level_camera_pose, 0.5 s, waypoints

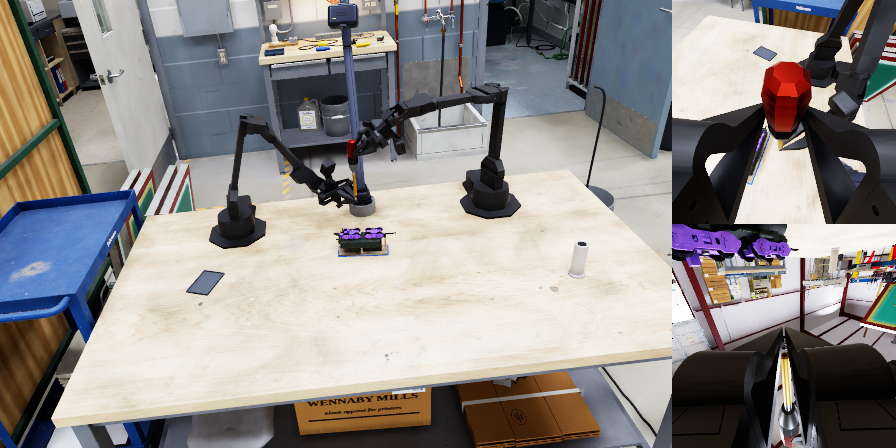R -14 855 1546, 68 -3 -74, 74 0 68, 2. L -2 678 1538, -81 57 -15, -19 -2 98, 30. Camera 1003, -5 52 85, 100 9 0
R497714636568497426574500568002 L500670635419557485481498598030

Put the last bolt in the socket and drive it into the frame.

R497714636568497426574500568000 L500671634420558485481498598020
